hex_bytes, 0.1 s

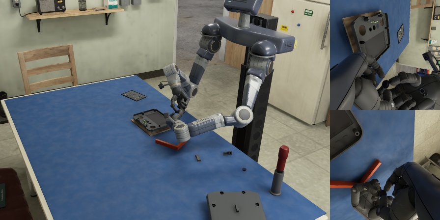R 79 827 1600, -20 39 -90, 73 67 13, 3, tips 18 33 106, 18 59 109, 7 44 67, -10 41 60, -22 41 54. L 80 828 1610, 33 -25 91, 65 -64 -41, 14, tips 17 -26 107, 18 -67 108, 6 -43 67, -10 -42 59, -21 -40 53. Base. Camera 1728, 1 45 89, 100 -2 0

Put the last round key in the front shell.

800800800800800800FDE800800800800800800800800800800800800800800800800800800800800800D868008008008008008008007F7823800800800800800800800800800
